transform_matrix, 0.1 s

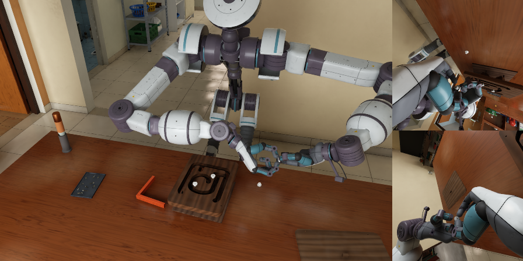R 563 282 197, -20 98 0, 70 14 -70, 3, tips 24 40 133, 27 71 136, 9 55 81. L 560 273 205, 20 -98 0, 69 14 71, 14, tips 24 -34 133, 26 -82 135, 9 -54 92. Base. Camera 1539 244 971, -79 -23 -56, -27 96 -2
right matrix: 0.687 0.698 -0.204 0.563 0.146 0.143 0.979 0.282 0.712 -0.702 -0.004 0.197; gripper: 0.003; thumb: 0.024 0.040 0.133; index: 0.027 0.071 0.136; middle: 0.009 0.055 0.081
left matrix: 0.693 0.693 0.201 0.560 0.142 0.142 -0.980 0.273 -0.707 0.707 0.000 0.205; gripper: 0.014; thumb: 0.024 -0.034 0.133; index: 0.026 -0.082 0.135; middle: 0.009 -0.054 0.092
base: 0.000 0.000 0.000

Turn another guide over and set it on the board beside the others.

right gripper: 0.001; thumb: 0.025 0.044 0.132; index: 0.028 0.066 0.133
left index: 0.026 -0.083 0.135
